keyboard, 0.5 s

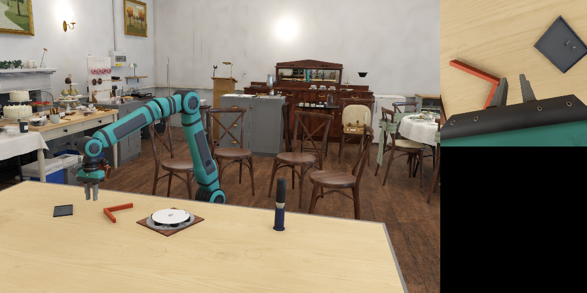R -549 600 1558, 0 100 -6, -95 1 31, 26. Base. Camera 671, 0 23 97, 100 -2 0

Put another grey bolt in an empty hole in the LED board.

> a106 f9 w14 i2 e11 l1 x1
